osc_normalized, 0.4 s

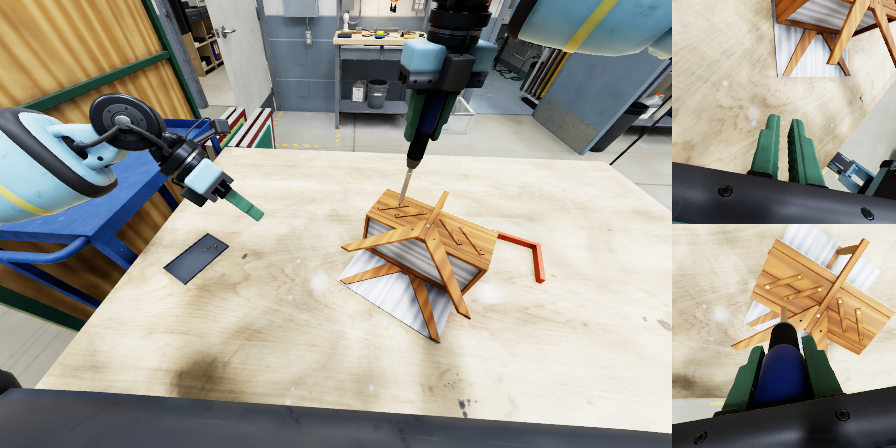R 574 -122 368, 0 2 -100, 17 -98 -2, 34. L 489 176 243, 0 -61 -79, -69 -57 45, 10. Base. Head 3 48. Camera 194 5 546, 67 4 -74, 5 -100 0

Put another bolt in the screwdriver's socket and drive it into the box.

[0.026, -0.016, -0.125, -0.023, 0.003, 0.002, 0.56, 0.074, 0.236, -0.046, 0.145, 0.362, 0.538, 0.82, 0.000, 0.000, 0.000, 0.000, 0.000]
